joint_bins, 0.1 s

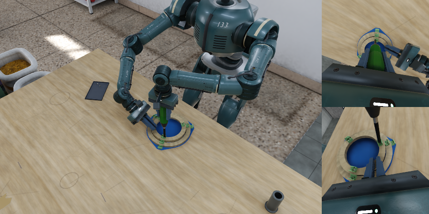R joints 65 21 -85 60 -56 62 -85, 512 7 800, -20 74 -64, 97 26 0, 7. L joints 91 22 -89 83 -90 91 -105, 514 81 937, 1 1 -100, 26 -96 -1, 33. Torso joints 359. Base. Camera 1043 619 1759, -48 -51 -72, -70 71 -3

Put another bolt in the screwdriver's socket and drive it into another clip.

128 128 128 128 128 128 128 20 128 128 128 128 128 128 128 0 128 128 128 128
